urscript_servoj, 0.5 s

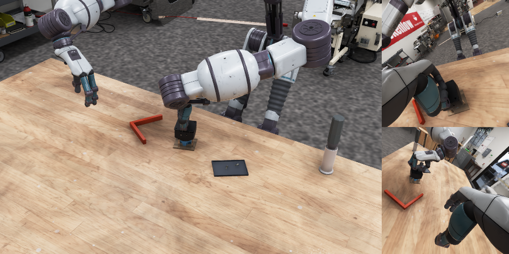R joints 83 46 -54 71 97 -73 -55, 828 -314 935, 0 1 -100, 35 94 1, 84, tips 21 6 154, 30 110 155, 6 110 154. L joints 99 20 -96 68 123 -88 -108, 679 4 843, -9 -2 -100, 87 48 -9, 0, tips 24 -47 133, 27 -68 136, 9 -56 79. Torso joints 480. Base. Camera 1772 676 1699, -71 -42 -56, -52 85 3
servoj([1.4525, 0.8018, -0.9493, 1.2448, 1.6852, -1.2699, -0.9641]) # right
rq_move(76) # right
set_thumb([0.021, 0.006, 0.154]) # right
set_index([0.030, 0.110, 0.155]) # right
set_middle([0.006, 0.110, 0.154]) # right
servoj([1.7302, 0.3525, -1.6791, 1.1827, 2.1399, -1.5377, -1.8783]) # left
rq_move(255) # left
set_thumb([0.024, -0.047, 0.133]) # left
set_index([0.027, -0.068, 0.136]) # left
set_middle([0.009, -0.056, 0.079]) # left
set_torso([0.480])
set_base([0.000, 0.000, 0.0000])

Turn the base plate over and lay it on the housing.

servoj([1.4523, 0.8022, -0.9493, 1.2458, 1.6852, -1.2698, -0.9637]) # right
rq_move(75) # right
servoj([1.7242, 0.3583, -1.6746, 1.1824, 2.1425, -1.5274, -1.8676]) # left
set_thumb([0.025, -0.053, 0.130]) # left
set_index([0.029, -0.061, 0.132]) # left
set_middle([0.009, -0.056, 0.078]) # left
